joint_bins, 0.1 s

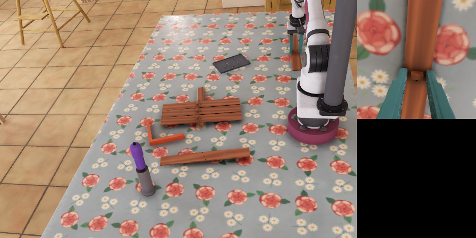R joints 84 58 75 -14 51 -11, 55 -511 17, 1 -7 -100, 100 7 0, 27. Camera 111 1071 959, 26 -73 -64, -97 -22 -14

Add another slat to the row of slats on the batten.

128 128 128 128 128 128 0
